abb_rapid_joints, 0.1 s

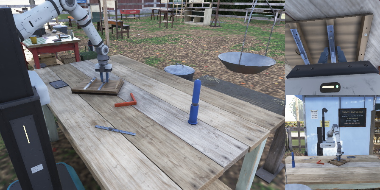R joints 74 59 90 0 31 -31, 217 -564 47, -1 0 -100, -69 -73 0, 26. Torso joints 585. Base. Camera -1024 8 578, 73 -53 -44, -59 -81 0
MoveAbsJ [74.3,59.2,89.7,-0.3,31.0,-30.6], vmax, fine, tool0;
g_MoveTo 26.4;
Set_torso [585.0];
Set_base [0.0,0.0,0.0];

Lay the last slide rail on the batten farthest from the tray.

MoveAbsJ [74.4,58.4,90.1,-0.3,31.4,-30.4], vmax, fine, tool0;
Set_base [-0.1,0.0,0.0];
